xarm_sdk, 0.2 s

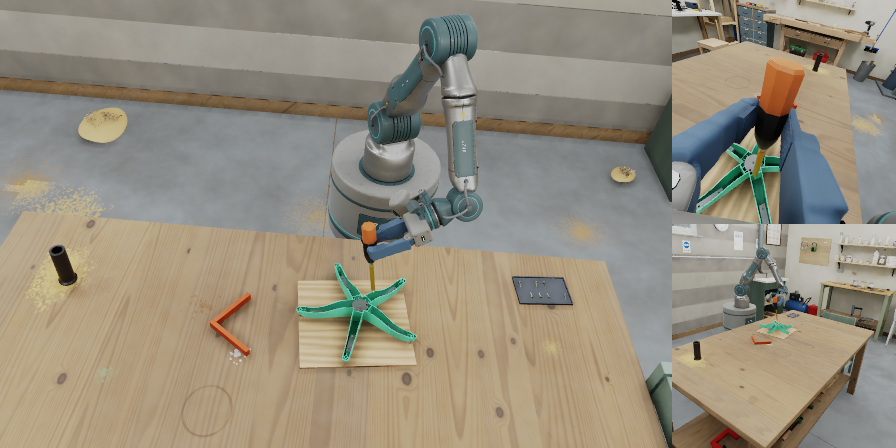R 482 -58 228, 27 -89 -37, -96 -25 -12, 31. Base. Camera 1503 -129 1283, -71 -1 -70, -6 100 6
arm.set_servo_cartesian([482.4, -58.2, 228.0, -161.7, -67.1, -92.6])
arm.set_gripper_position(293)
base.move(0.0, 0.0, 0.0)

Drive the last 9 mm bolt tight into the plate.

arm.set_servo_cartesian([496.0, -69.7, 231.0, -171.4, -73.2, -80.0])
arm.set_gripper_position(206)
base.move(0.0, 0.2, 0.0)
